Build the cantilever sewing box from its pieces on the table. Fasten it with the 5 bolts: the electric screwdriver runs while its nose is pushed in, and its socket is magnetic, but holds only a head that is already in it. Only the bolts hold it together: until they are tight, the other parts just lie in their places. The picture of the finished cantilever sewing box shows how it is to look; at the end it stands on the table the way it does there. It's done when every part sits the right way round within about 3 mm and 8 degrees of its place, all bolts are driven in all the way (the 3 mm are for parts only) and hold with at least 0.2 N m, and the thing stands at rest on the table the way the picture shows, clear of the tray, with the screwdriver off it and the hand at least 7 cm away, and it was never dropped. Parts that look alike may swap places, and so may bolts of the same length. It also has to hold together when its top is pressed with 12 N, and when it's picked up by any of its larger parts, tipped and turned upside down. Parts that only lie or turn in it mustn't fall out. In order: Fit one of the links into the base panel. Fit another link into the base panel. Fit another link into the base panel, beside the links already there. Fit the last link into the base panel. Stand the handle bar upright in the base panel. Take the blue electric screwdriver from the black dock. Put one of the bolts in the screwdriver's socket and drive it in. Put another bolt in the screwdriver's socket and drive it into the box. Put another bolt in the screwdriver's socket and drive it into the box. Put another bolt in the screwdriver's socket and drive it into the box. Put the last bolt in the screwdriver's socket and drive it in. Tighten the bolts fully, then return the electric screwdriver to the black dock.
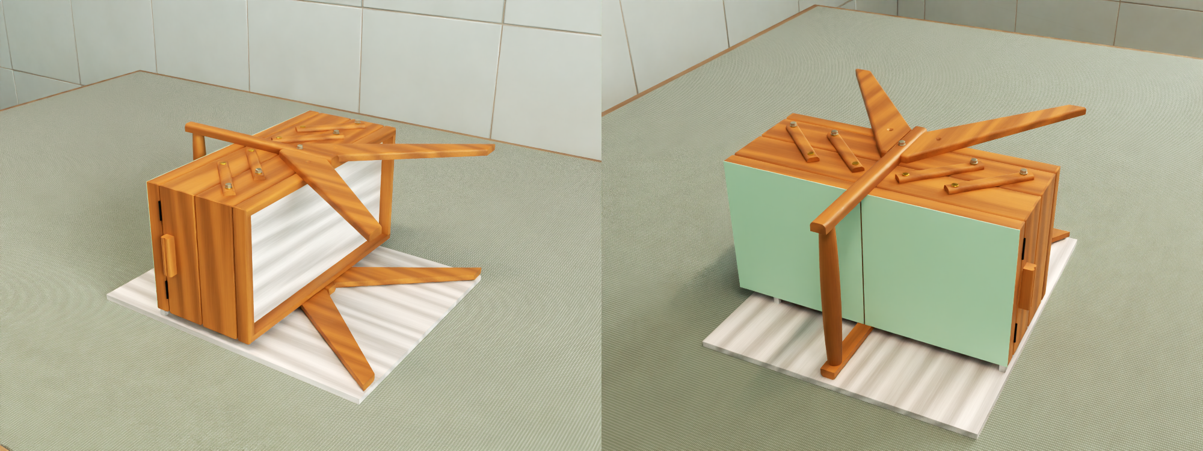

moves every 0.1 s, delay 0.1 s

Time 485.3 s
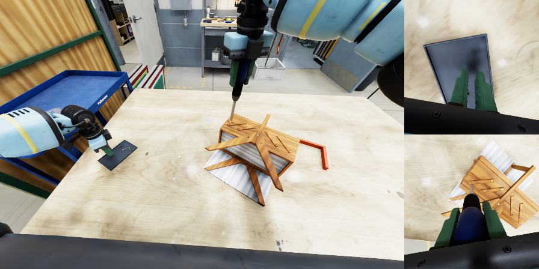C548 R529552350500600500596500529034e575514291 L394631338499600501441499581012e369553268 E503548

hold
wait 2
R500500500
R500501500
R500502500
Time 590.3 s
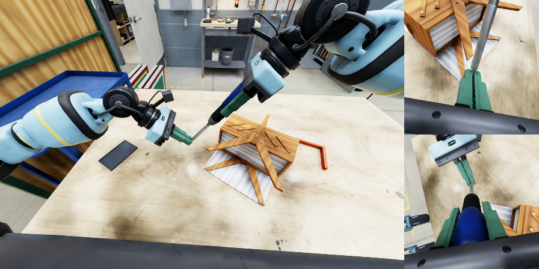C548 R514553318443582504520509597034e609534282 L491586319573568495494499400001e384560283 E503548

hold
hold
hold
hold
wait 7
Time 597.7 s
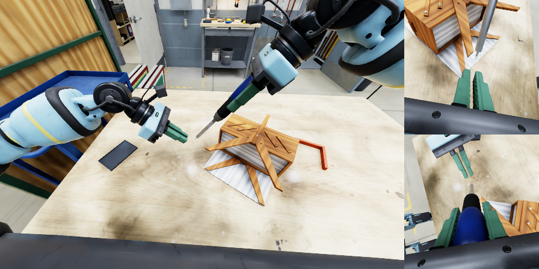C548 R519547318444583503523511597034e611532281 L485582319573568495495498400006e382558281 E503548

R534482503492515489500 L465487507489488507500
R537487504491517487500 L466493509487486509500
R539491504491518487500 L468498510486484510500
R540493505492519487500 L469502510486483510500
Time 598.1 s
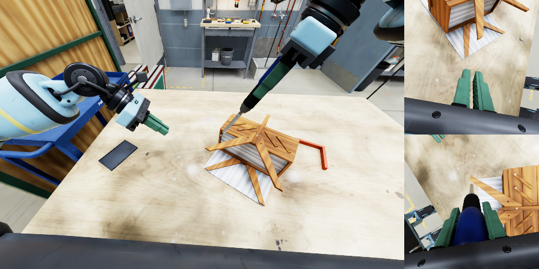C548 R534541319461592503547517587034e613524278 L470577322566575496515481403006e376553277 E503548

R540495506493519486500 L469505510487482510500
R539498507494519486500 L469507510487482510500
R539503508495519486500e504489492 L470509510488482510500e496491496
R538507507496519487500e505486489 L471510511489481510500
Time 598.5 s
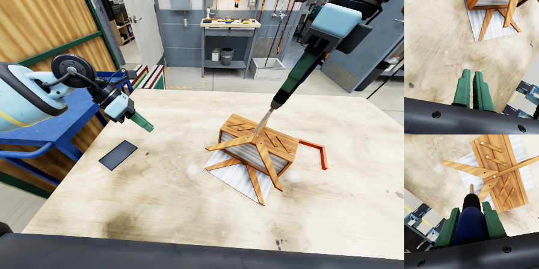C548 R552539321481598502572513568034e614518275 L457580327555583496544467417006e374549275 E503548

R535513505497518488500 L470512511489481510500
R528519504498515490500e507499493 L471514511490481510500
R519523503500509493500 L472516512491480509500
R511524502500505496500 L473519511492479509500
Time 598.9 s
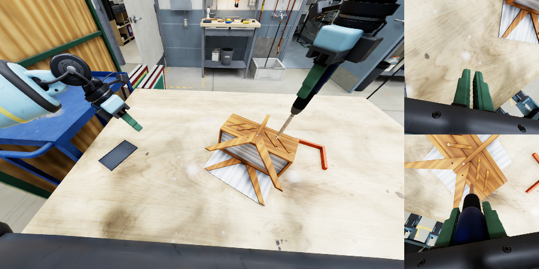C548 R565546323498600500588502547034e617516271 L444585332544590497571464440006e373547274 E503548

R505520501 L474519511493479510500
R502512501 L474518511493480510500
L474520510493479509500
L475523509494479509500
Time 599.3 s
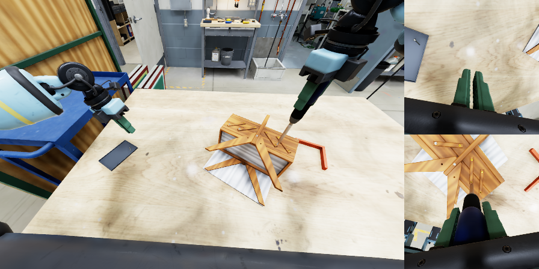C548 R568554324500600500589500545034e619519270 L433594337531595498590470470006e373547274 E503548

L477524509496479510500
L479524509496478510500
L481524509497478509500e504501505
L481525509498478509500
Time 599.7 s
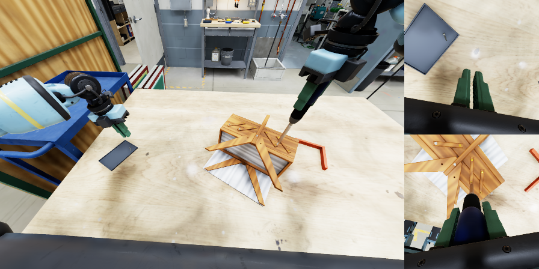C548 R568554324500600500589500545034e619519270 L423604341518598499598482504006e374549275 E503548

L481526509498478509500
L483529507499480509500
R500500500 L486533505500483507500
L490533503500488505500
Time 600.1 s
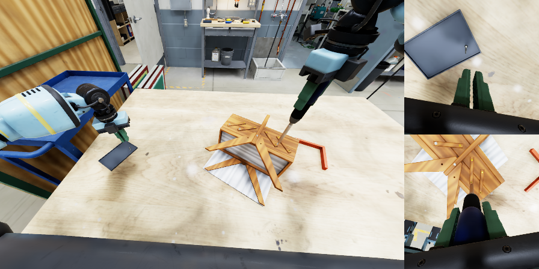C548 R568554324500600500589500545034e619519270 L415617345505600500594495535006e376551277 E503548

L495530501500494503500
L498525501
L499518501
L499512501
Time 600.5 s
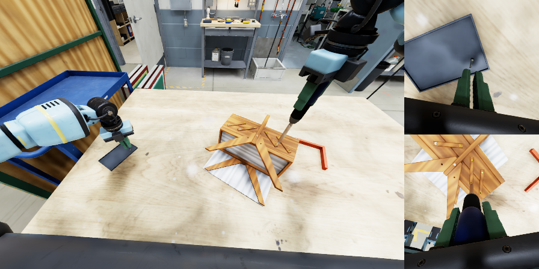C548 R568554324500600500589500545034e619519270 L413630345501600500590499543006e378557278 E503548

L500506501
L500502500500499500500
hold
hold
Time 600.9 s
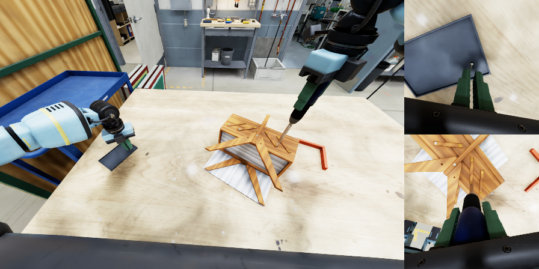C548 R568554324500600500589500545034e619519270 L413632346501600500590499543006e379557279 E503548

hold
hold
hold
hold
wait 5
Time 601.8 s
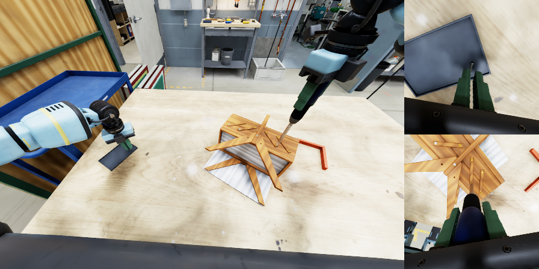C548 R568554324500600500589500545034e619519270 L413632346501600500590499543006e379557279 E503548

hold
hold
hold
hold
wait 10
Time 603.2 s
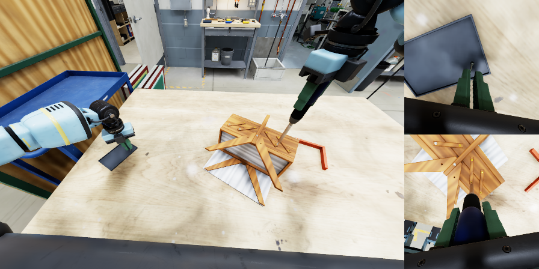C548 R568554324500600500589500545034e619519270 L413632346501600500590499543006e379557279 E503548

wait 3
R499500501
R499501501
R499501501
R500501501
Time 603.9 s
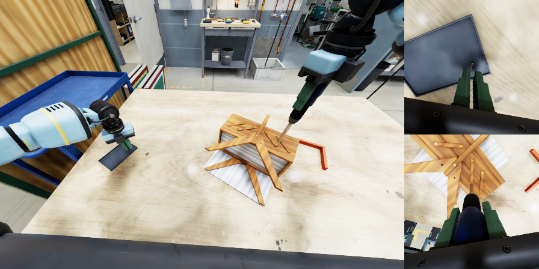C548 R567555324500600500589500545034e619519271 L413632346501600500590499543006e379557279 E503548

R499501501
hold
R500500500
hold
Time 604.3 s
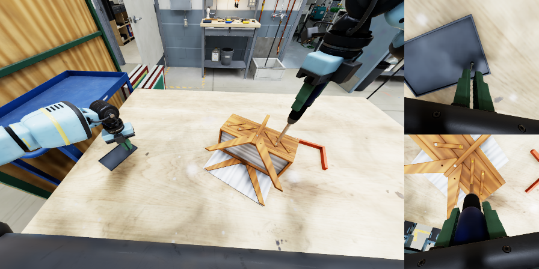C548 R567555325500600500589500545034e618519271 L413632346501600500590499543006e379557279 E503548

R500500500
R500501500
R500501500500500499500
R500501499
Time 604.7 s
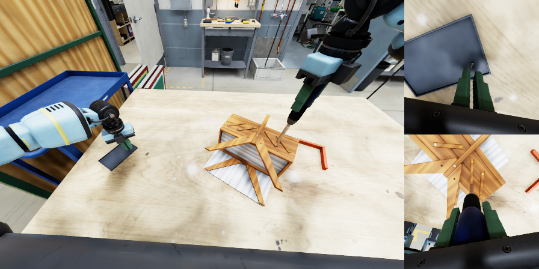C548 R567556325500600500589500545034e619520271 L413632346501600500590499543006e379557279 E503548

R500501499
R501502500
R500502500
R500501500
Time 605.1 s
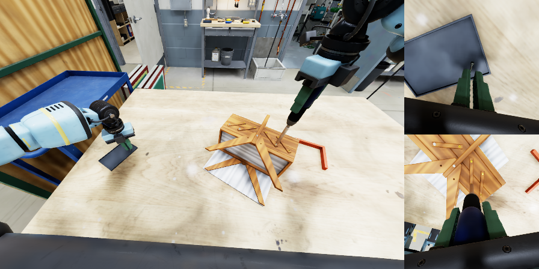C548 R567557325501600500589499545034e619520271 L413631346501600500590499543006e379557279 E503548

R500501500
R501501500
R500499500
R500499500
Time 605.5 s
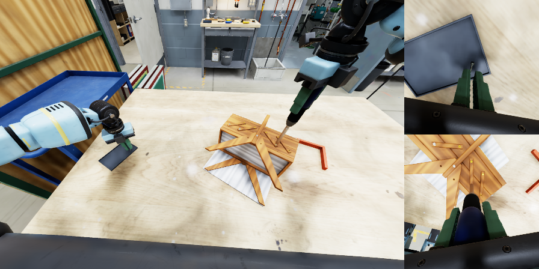C548 R567558325500600500589500545034e619521271 L413632346501600500590499543006e379557279 E503548

hold
hold
hold
hold
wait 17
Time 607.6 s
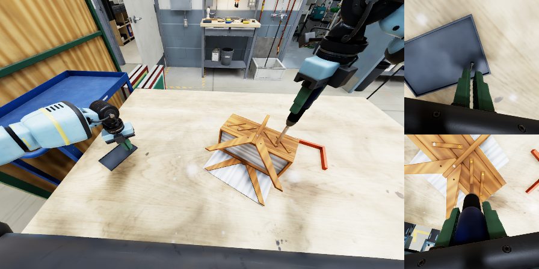C548 R567557325501600500589499545034e619521271 L413632346501600500590499543006e379557279 E503548

hold
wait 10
R501499500 L500501501500500500494
L498503505
L498504507500500501500
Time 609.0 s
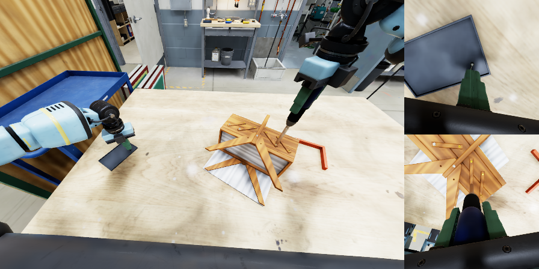C548 R567557325500600500589499545034e619521271 L413632346501600500590499543000e379557279 E503548

L499502505
hold
hold
hold
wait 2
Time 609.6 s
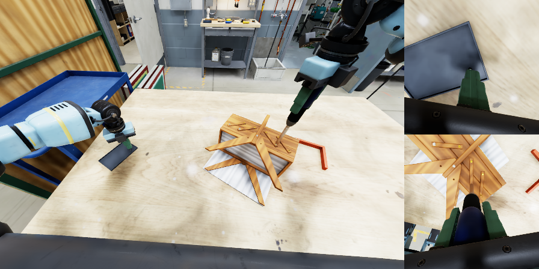C548 R567557325500600500589500545034e619521271 L412633348500600500590499543000e380558280 E503548

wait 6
L500502500
hold
L500502500
L499502500
hold
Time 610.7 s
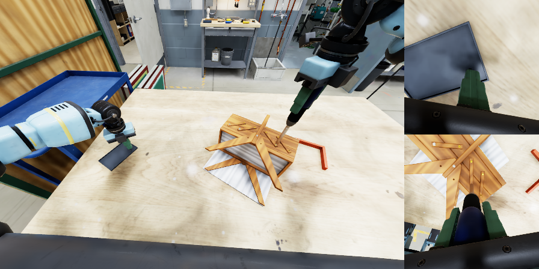C548 R567557325500600500589500545034e619521271 L412633348500600500590499544000e380558280 E503548

L500502499
hold
L500502499
L501501500
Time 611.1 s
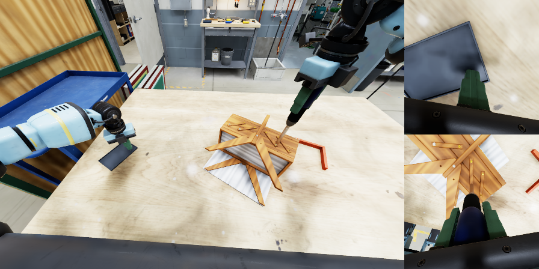C548 R567557325500600500589500545034e619521271 L412634348500600500590499543000e380559280 E503548

L501502500
hold
R500499500 L500500500
hold
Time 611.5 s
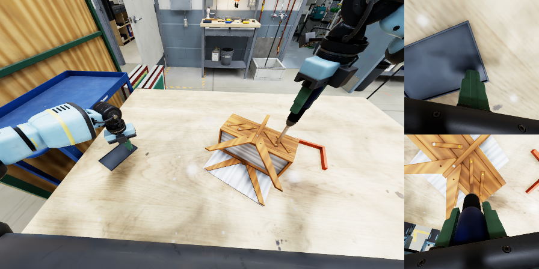C548 R567557325500600500589500545034e619521271 L412634348500600501590499543000e381559280 E503548

hold
hold
hold
hold
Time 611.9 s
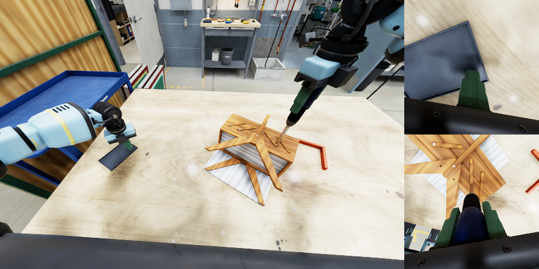C548 R567557325500600500589499545034e619521271 L413634348500600500590499543000e381559280 E503548

hold
hold
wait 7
L500501500
L499501501
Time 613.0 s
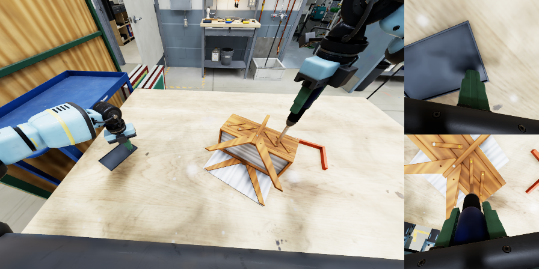C548 R567557325500600500589499545034e619521271 L413634348500600500590499543000e381559280 E503548

L498501502
L498501503
L498501503
L499501504
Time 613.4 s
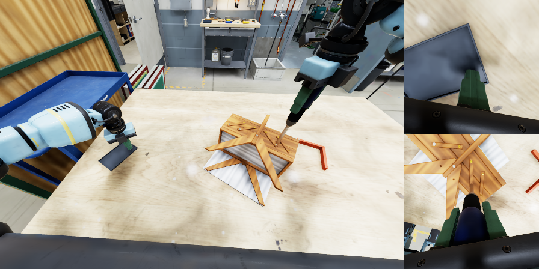C548 R567557325500600500589499545034e619521271 L412634349500600500590499544000e381559281 E503548

L499501504
L499501504
L499500502
L500499500
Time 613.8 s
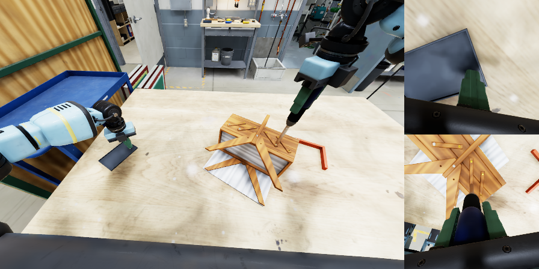C548 R567557325500600500589499545034e619521271 L411634350500600500590499544000e382559282 E503548

L500496500
L499494499500500500514
L500494496500500500512
L500496494
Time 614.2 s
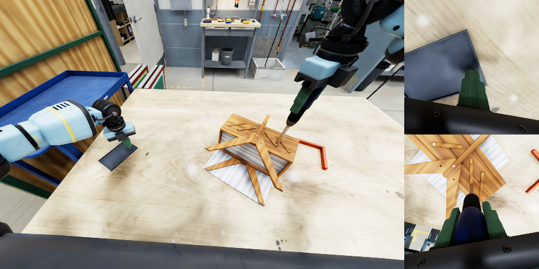C548 R567557325500600500589499545034e619521271 L411633350500600500590500544003e382558281 E503548

L500497494
L500497495
hold
L501500499
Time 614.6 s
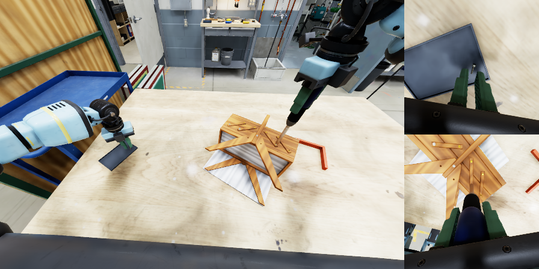C548 R567557325501600500589499545034e619521271 L411631348500600500590500544012e380558280 E503548

hold
hold
hold
hold
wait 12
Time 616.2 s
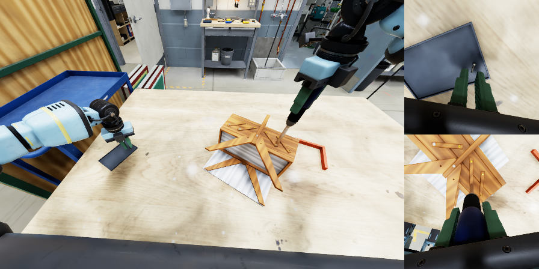C548 R567557325501600500589499545034e619521271 L412632347500600500590500543012e380558280 E503548

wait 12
L500502500500499500500
R499500499 L500505500500496500500
L500507500500493500500
L501508500501493500500
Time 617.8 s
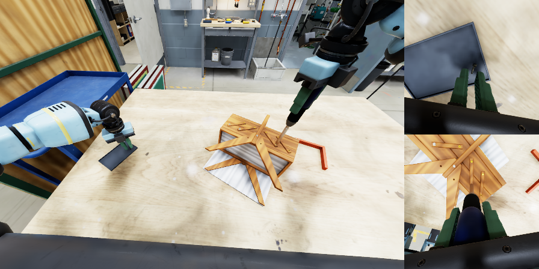C548 R567558325501600501589499545034e619521271 L411633347500600500588500547012e380558280 E503548

L501507500501495500500
R500500499 L500507500
R501501499 L500505500
R501501501
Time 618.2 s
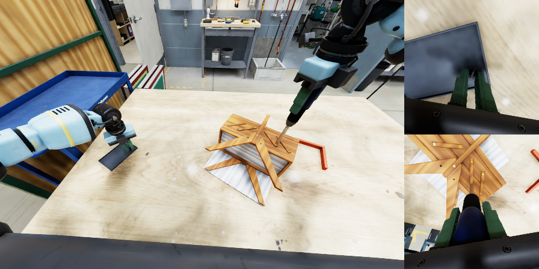C548 R567558324501600501589499545034e619521271 L412636348500600501585499552012e380560280 E503548

hold
hold
R500502500 L500501500500500500488
R500503500
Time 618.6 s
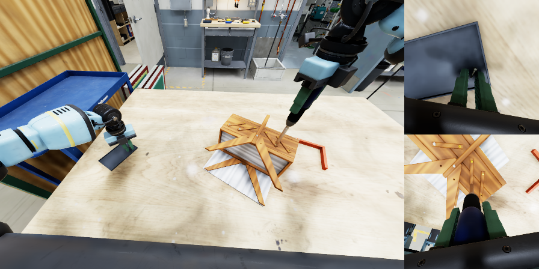C548 R567558325501600500589499545034e619521271 L412636348500600501585499552012e380560280 E503548

R501504500
R501504500
R501504501
hold
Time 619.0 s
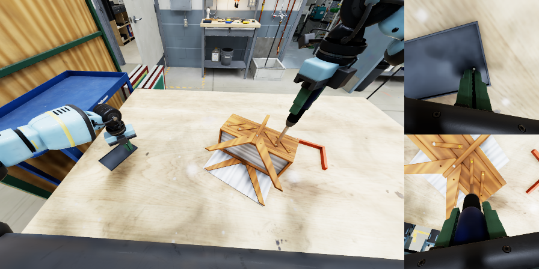C548 R567558325500600501589499545034e619521271 L412636348500600501585499552002e380560280 E503548

hold
R501504500
hold
R501504500
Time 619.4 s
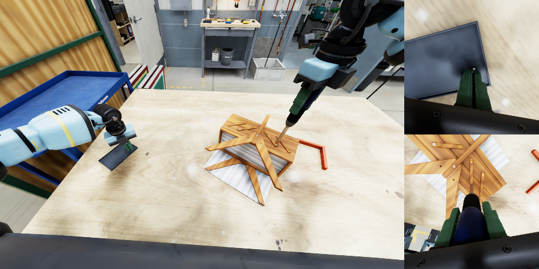C548 R567558325500600501589499545034e619521271 L412636348500600501585499552002e380560280 E503548

hold
hold
hold
R501505501
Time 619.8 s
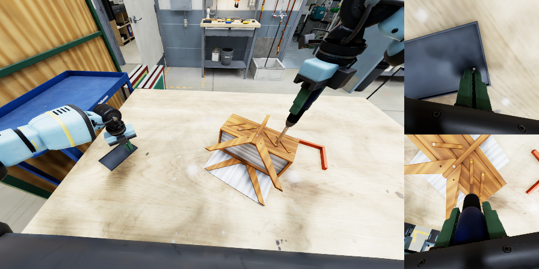C548 R567558325500600501589499545034e619521271 L412636348500600501585499552002e380560280 E503548

hold
R501505500
hold
hold
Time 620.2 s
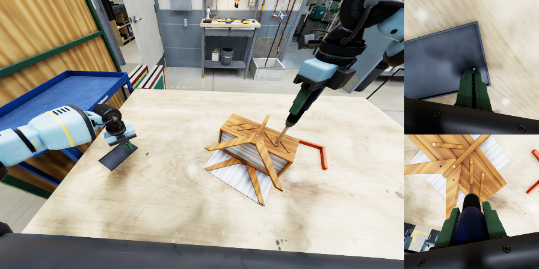C548 R567559325500600501589499545034e619521271 L412636348500600501585499552002e380560280 E503548

hold
hold
R500505501
hold
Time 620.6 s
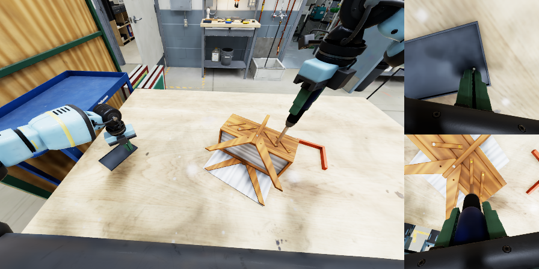C548 R567558325500600501589499545034e619521271 L412636348500600501585499552002e380560280 E503548

hold
hold
hold
hold
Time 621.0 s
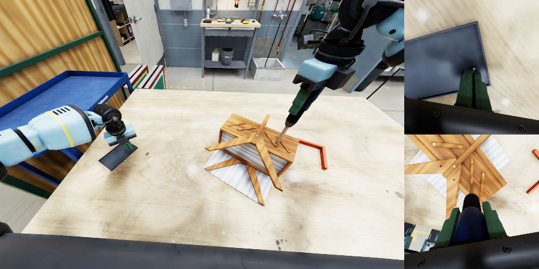C548 R567559325500600500589500545034e619521271 L412636348500600501585499552002e380560280 E503548

hold
hold
hold
R501504500
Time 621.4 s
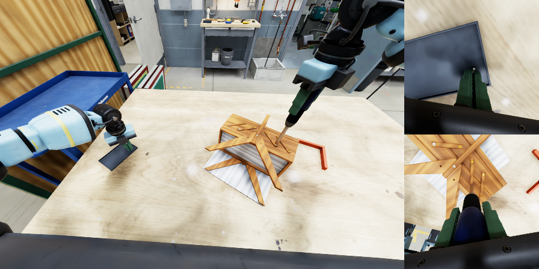C548 R567559325500600500589500545034e619521271 L412636348500600501585499552002e380560280 E503548

R501501500
R500498501
R500497501
R500496500
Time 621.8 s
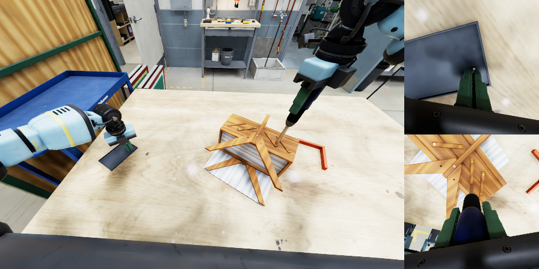C548 R567558325500600500589500545034e619521271 L412636348500600501585499552002e380560280 E503548

R500495500
hold
hold
R500499499
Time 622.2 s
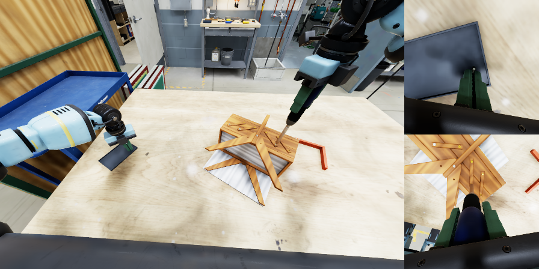C548 R567557325501600500589499545034e618520271 L412636348500600501585499552002e380560280 E503548

R501499499
hold
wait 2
R499499501
hold
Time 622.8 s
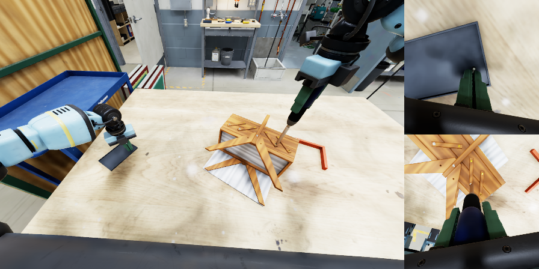C548 R567557325501600500589499545034e619520271 L412636348500600501585499552002e380560280 E503548

hold
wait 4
R500500499
R499501499
R499501500
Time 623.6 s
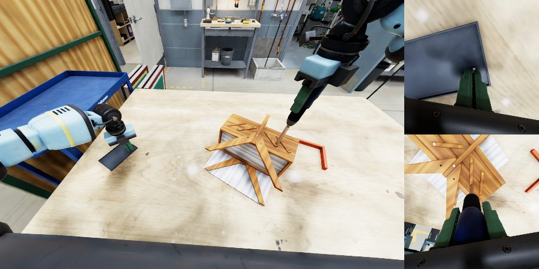C548 R567557325501600500589499545034e619520271 L412636348500600501585499552002e380560280 E503548

hold
R500500501500500501500
R500501501
hold
